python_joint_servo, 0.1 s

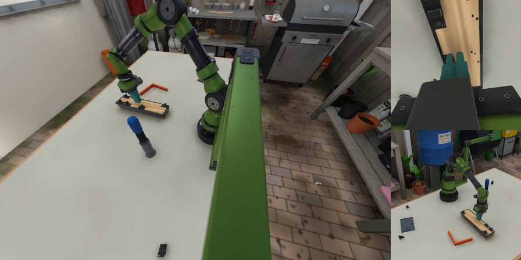R joints 26 35 25 93 -36 70 -9, 437 -61 80, -8 1 -100, -10 -100 0, 5. Camera -3 427 540, 14 -60 -78, -97 -23 0
arm.servo_j([0.456, 0.619, 0.438, 1.631, -0.622, 1.217, -0.160])
arm.gripper.move(0.005)

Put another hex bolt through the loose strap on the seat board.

arm.servo_j([0.442, 0.626, 0.437, 1.638, -0.620, 1.201, -0.138])
arm.gripper.move(0.000)
